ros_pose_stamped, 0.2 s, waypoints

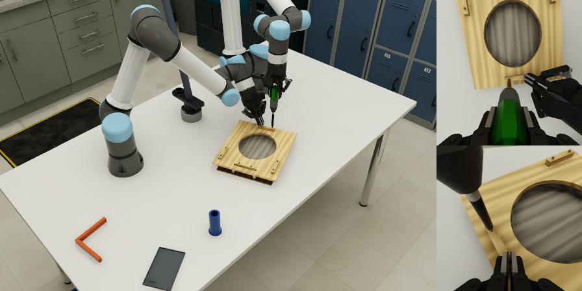R 324 124 83, 61 -8 -78, -13 -99 0, 2. L 381 147 242, 1 -2 -100, -97 -26 0, 30. Camera 1286 -1002 1202, -56 51 -65, 69 72 -3
right_pose: {position: {x: 0.3237, y: 0.1245, z: 0.0828}, orientation: {x: 0.942, y: -0.063, z: 0.328, w: 0.022}}
right_gripper: {position: 0.0023}
left_pose: {position: {x: 0.3806, y: 0.1465, z: 0.2422}, orientation: {x: 0.792, y: -0.610, z: 0.008, w: 0.005}}
left_gripper: {position: 0.0299}

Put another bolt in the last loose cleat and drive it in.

right_pose: {position: {x: 0.3247, y: 0.1242, z: 0.0808}, orientation: {x: 0.943, y: -0.063, z: 0.326, w: 0.022}}
right_gripper: {position: 0.0026}
left_pose: {position: {x: 0.3816, y: 0.1462, z: 0.2382}, orientation: {x: 0.792, y: -0.610, z: 0.007, w: 0.002}}
left_gripper: {position: 0.0184}
